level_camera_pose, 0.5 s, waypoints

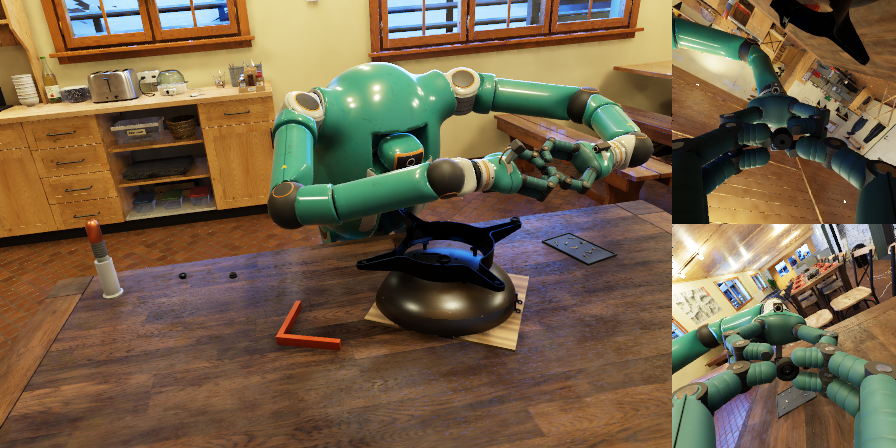R 393 322 906, 94 10 33, 24 49 -84, 11, tips 0 -14 128, 12 14 130, -12 14 130. L 389 323 901, -92 0 -39, 34 51 -79, 21, tips 0 19 129, 12 -19 130, -12 -19 130. Base. Camera 614, -3 41 91, 100 8 0
R598580476594510533524549416011t500500500i500500500m500500500 L597581475408500461534551421021t500500500i500500500m500500500 B500500500

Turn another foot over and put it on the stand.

R594580474594513533523549416000t500503499i500498499m500498499 L602581478408501461534551421024t500501500i500499500m500497502
